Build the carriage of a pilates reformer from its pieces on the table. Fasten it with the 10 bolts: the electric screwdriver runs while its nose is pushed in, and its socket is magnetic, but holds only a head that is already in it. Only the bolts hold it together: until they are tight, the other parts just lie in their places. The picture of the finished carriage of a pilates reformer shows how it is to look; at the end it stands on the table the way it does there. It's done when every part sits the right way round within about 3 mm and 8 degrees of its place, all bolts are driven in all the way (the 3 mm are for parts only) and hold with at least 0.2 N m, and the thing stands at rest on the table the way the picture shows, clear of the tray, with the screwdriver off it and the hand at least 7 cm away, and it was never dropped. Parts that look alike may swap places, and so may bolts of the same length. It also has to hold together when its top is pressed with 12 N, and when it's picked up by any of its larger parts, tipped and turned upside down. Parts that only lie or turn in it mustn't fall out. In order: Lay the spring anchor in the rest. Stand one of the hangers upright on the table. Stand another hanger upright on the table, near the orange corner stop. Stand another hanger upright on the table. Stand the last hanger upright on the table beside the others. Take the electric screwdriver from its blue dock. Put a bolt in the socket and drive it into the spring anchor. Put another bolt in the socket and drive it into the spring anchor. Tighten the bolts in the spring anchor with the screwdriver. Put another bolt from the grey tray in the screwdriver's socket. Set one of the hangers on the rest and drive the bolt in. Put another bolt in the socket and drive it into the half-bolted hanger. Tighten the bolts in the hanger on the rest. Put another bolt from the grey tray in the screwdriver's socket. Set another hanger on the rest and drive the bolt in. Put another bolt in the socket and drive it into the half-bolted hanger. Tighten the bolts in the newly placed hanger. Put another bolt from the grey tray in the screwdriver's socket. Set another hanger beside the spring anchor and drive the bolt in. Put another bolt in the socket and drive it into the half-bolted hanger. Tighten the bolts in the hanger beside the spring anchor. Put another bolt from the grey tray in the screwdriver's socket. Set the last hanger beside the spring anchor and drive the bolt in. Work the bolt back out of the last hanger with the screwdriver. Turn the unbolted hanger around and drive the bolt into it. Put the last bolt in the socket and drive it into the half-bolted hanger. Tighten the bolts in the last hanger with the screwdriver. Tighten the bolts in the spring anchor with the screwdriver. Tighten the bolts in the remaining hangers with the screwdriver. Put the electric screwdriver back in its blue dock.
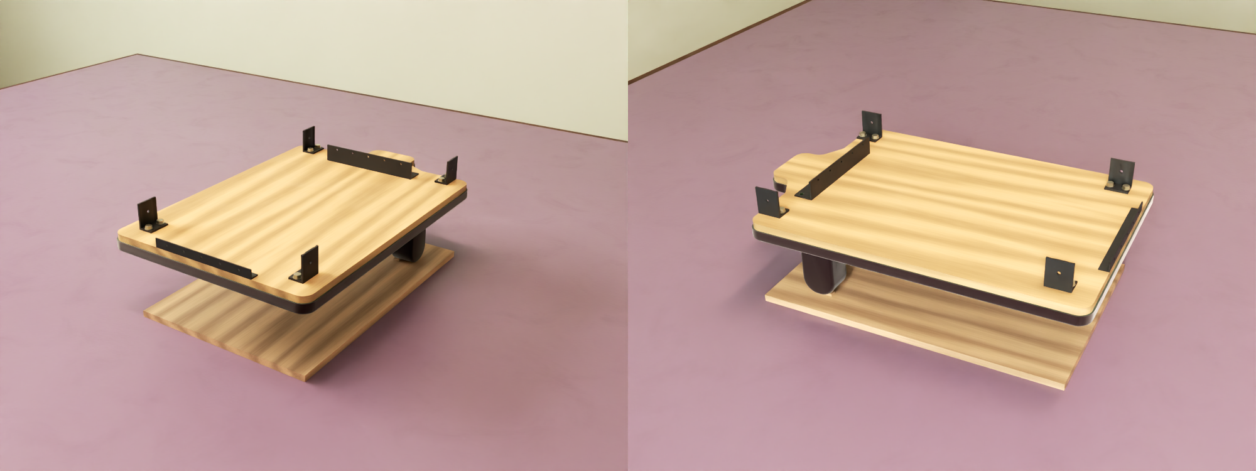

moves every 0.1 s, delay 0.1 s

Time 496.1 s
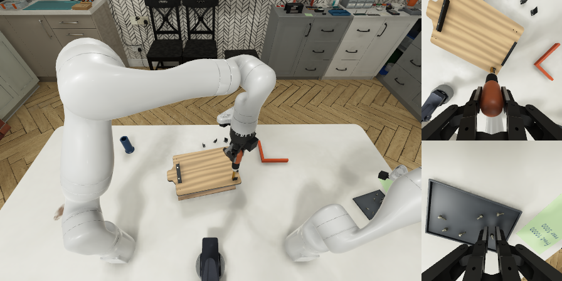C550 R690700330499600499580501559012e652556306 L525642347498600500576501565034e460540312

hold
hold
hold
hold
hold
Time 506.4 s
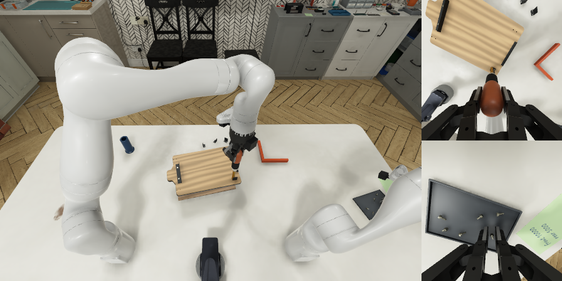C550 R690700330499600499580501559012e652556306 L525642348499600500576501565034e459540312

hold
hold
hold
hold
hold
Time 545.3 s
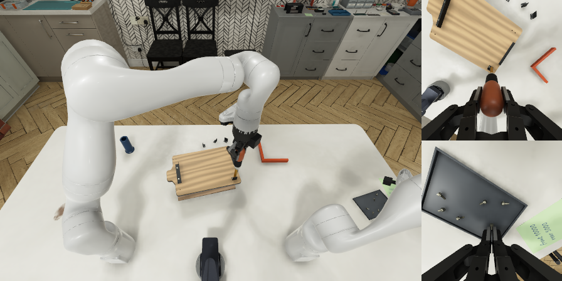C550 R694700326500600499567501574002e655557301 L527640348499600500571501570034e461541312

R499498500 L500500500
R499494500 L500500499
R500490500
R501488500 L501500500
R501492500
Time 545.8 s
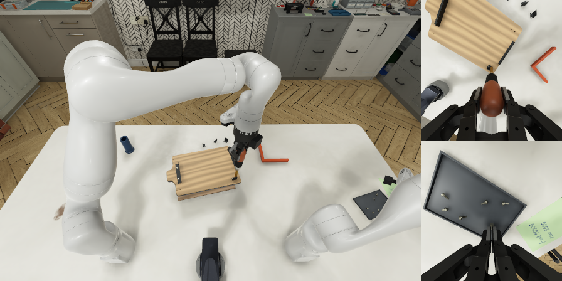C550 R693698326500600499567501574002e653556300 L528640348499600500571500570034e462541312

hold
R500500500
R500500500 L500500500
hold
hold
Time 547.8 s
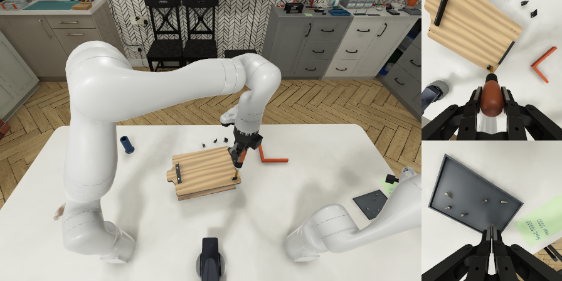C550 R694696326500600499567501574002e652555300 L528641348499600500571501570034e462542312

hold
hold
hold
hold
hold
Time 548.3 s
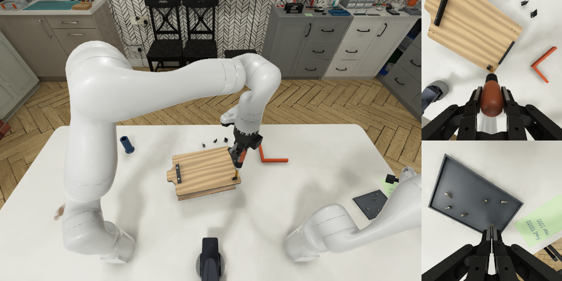C550 R694696326500600499567501574002e652555300 L528641348499600500571501570034e462542312

hold
hold
hold
L500500500
L500505500
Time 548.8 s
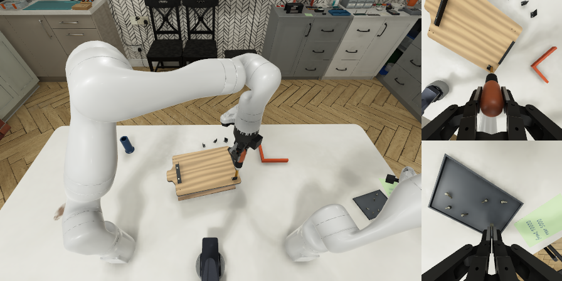C550 R694696326500600499567501574002e652555300 L528641348499600500571501570034e462542312

L500509500
L500510501
hold
L500507500
L500508500
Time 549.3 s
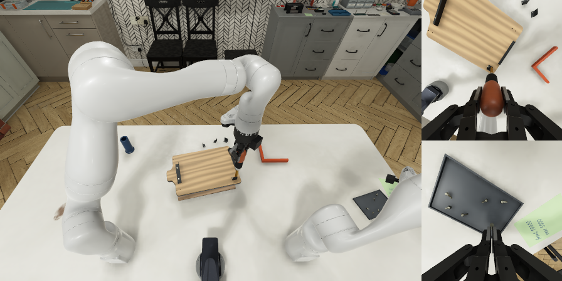C550 R694696326500600499567501574002e652555300 L528642348499600500571501570034e463542312

hold
hold
L500508501
hold
hold
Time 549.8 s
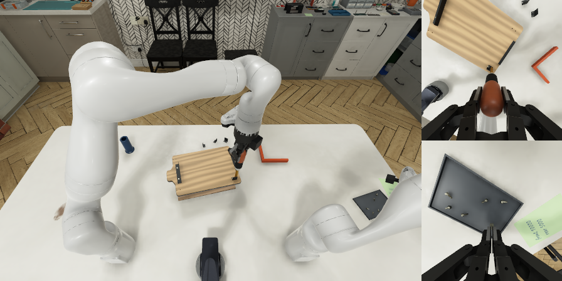C550 R694696326500600499567501574002e652555300 L528642348498600500571501570034e463542312

L499508500
L499509500
L499507501
L500502501
L500497501
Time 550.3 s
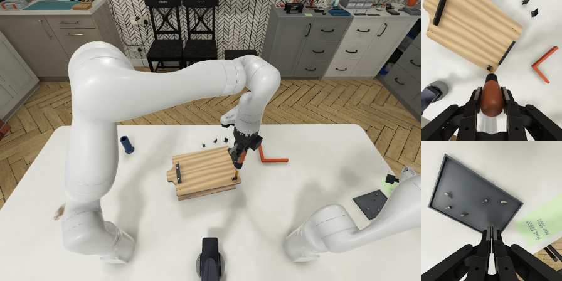C550 R694696326500600499567501574002e652555300 L528642349499600500571501570034e463542312

L500497500
hold
hold
hold
hold
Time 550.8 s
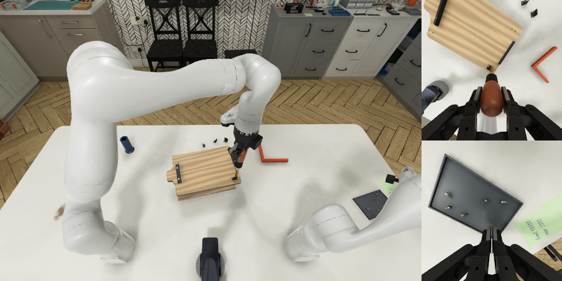C550 R694696326500600499567501574002e652555300 L528641348499600500571501570034e462542312

hold
hold
hold
hold
hold
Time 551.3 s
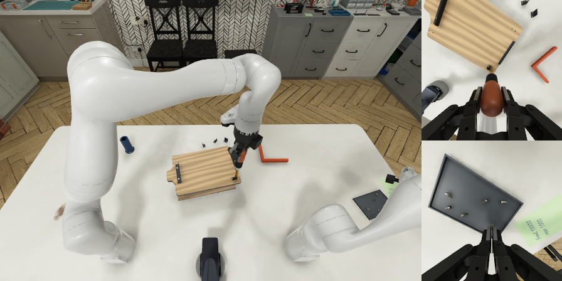C550 R694696326500600499567501574002e652555300 L528641348499600500571501570034e462542312

hold
hold
hold
hold
hold
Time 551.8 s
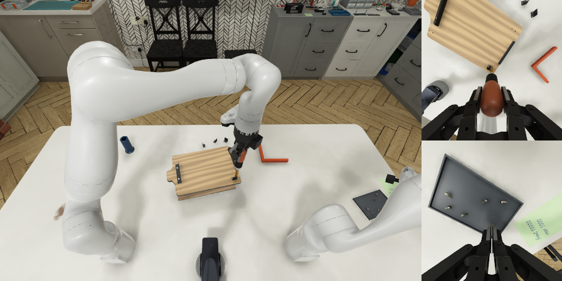C550 R694696326500600499567501574002e652555300 L528641348499600500571501570034e462542312

hold
hold
hold
hold
hold
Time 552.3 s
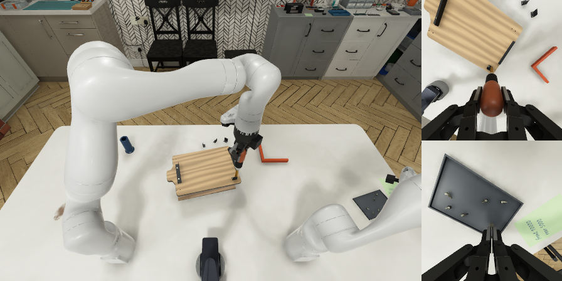C550 R694696326500600499567501574002e652555300 L528641348499600500571501570034e462542312

hold
hold
hold
hold
hold
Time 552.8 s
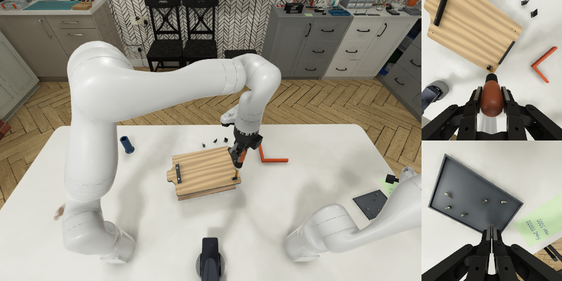C550 R694696326500600499567501574002e652555300 L528641348499600500571501570034e462542312

hold
hold
hold
hold
L500501500
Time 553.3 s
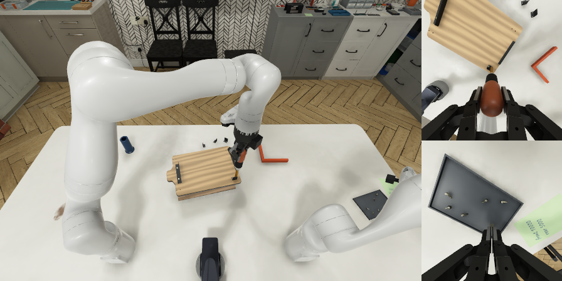C550 R694696326500600499567501574002e652555300 L528641348499600500571501570034e462542312

L500506500e498500504
L499510500
hold
L500505500
L500501500
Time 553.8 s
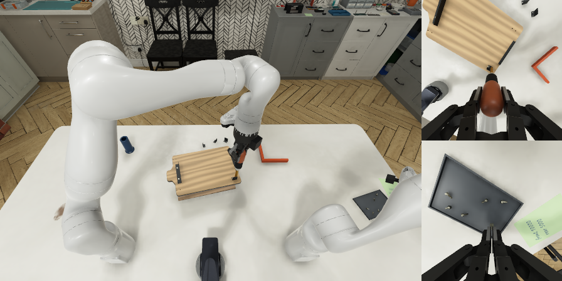C550 R694696326500600499567501574002e652555300 L528642349499600500571501570034e462542313

L500498499
L500498500
L500499500
hold
hold
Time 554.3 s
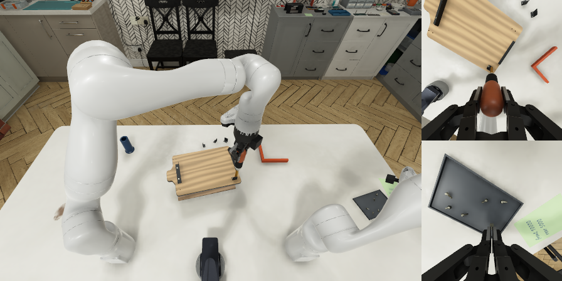C550 R694696326500600499567501574002e652555300 L528641348499600500571501570034e462542313

hold
hold
hold
hold
hold
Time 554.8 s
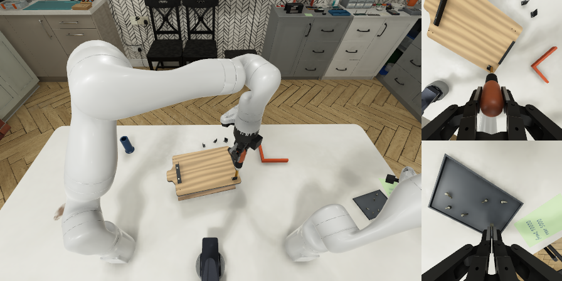C550 R694696326500600499567501574002e652555300 L528641348499600500571501570034e462542313

hold
hold
hold
hold
hold
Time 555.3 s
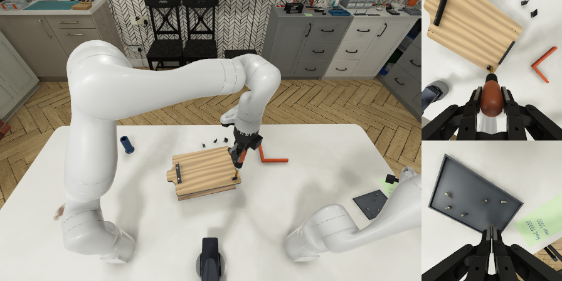C550 R694696326500600499567501574002e652555300 L528641348499600500571501570034e462542313

hold
hold
hold
hold
hold
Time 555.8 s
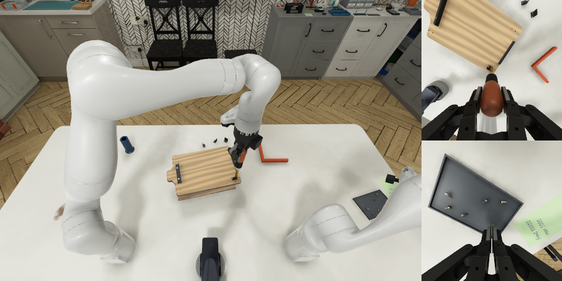C550 R694696326500600499567501574002e652555300 L528641348499600500571501570034e462542313

hold
hold
hold
hold
hold
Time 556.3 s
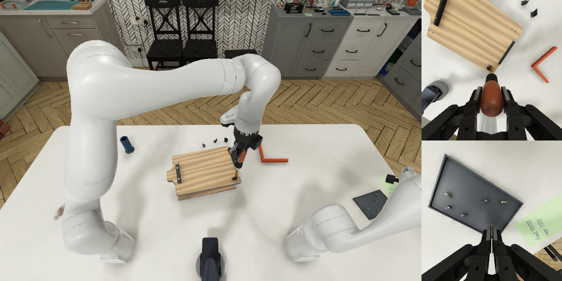C550 R694696326500600499567501574002e652555300 L528641348499600500571501570034e462542313

hold
L500502500
L500507500
L500510500
hold
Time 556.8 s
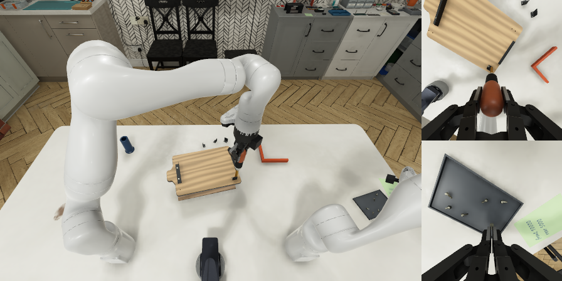C550 R694696326500600499567501574002e652555300 L528642348499600500571501570034e462542313

L500504500
L499500500
L499498500
L499499500
L500499500
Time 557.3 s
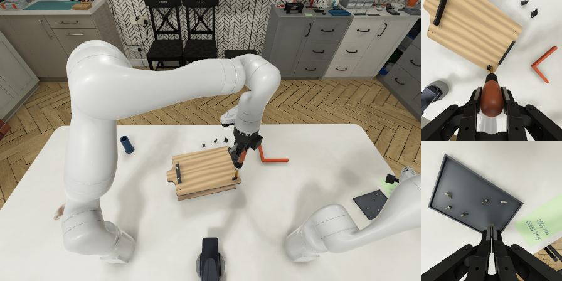C550 R694696326500600499567501574002e652555300 L528642348499600500571501570034e462542313

hold
hold
hold
hold
hold
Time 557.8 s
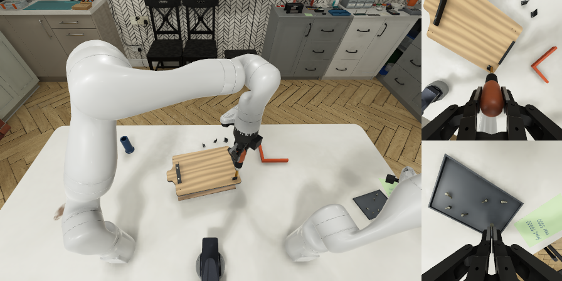C550 R694696326500600499567501574002e652555300 L528642348499600500571501570034e462542313

hold
hold
hold
hold
hold
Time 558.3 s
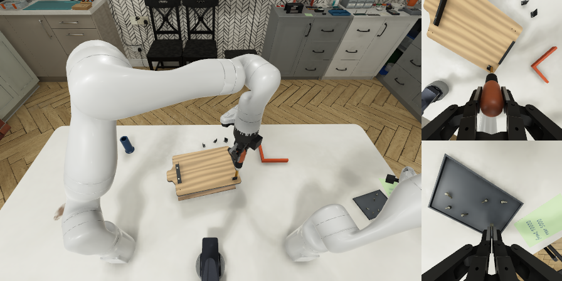C550 R694696326500600499567501574002e652555300 L528642348499600500571501570034e462542313

hold
hold
hold
hold
hold
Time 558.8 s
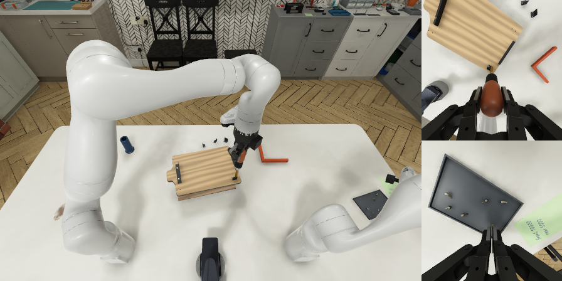C550 R694696326500600499567501574002e652555300 L528642348499600500571501570034e462542313

hold
hold
hold
hold
hold
